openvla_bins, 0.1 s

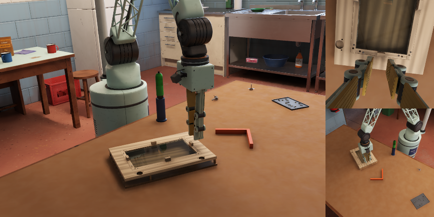R 114 77 1177, 5 93 36, -35 -32 88, 30. Base. Camera 574, -5 -94 -35

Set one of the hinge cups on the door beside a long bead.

130 122 130 128 131 129 58 128 128 128
